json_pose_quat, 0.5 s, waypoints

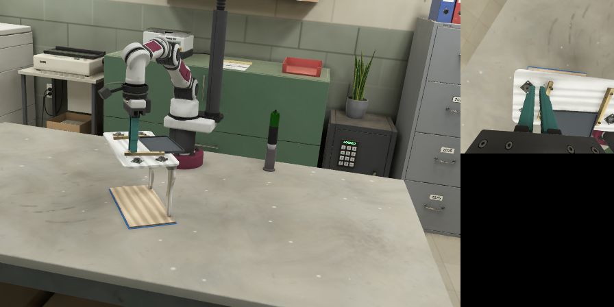R 539 7 225, 0 -1 -100, -81 -59 0, 9. Camera 1778 473 669, -94 -15 -32, -19 98 9
{"arm": {"position": [0.539, 0.007, 0.225], "rotation": [0.003, 0.892, -0.453, 0.001], "gripper": 0.009}}

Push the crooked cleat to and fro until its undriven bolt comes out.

{"arm": {"position": [0.541, 0.010, 0.225], "rotation": [0.003, 0.890, -0.456, -0.001], "gripper": 0.076}}
